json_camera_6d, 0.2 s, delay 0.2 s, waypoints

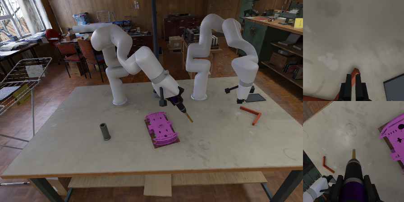R 121 -6 773, 57 64 52, -78 21 60, 31. L 603 -5 1070, 16 70 69, 23 -71 67, 6. Camera 724, -8 -83 -55
{"right": {"position": [0.121, -0.006, 0.773], "rotation": [-0.275, 0.740, -0.614, -0.775, 0.208, 0.597], "gripper": 0.031}, "left": {"position": [0.603, -0.005, 1.070], "rotation": [-0.960, -0.050, 0.275, 0.227, -0.711, 0.666], "gripper": 0.006}}

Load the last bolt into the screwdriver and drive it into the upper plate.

{"right": {"position": [0.121, -0.007, 0.773], "rotation": [-0.275, 0.740, -0.614, -0.774, 0.209, 0.598], "gripper": 0.000}, "left": {"position": [0.688, -0.030, 1.104], "rotation": [-0.927, 0.059, 0.371, 0.239, -0.667, 0.705], "gripper": 0.008}}
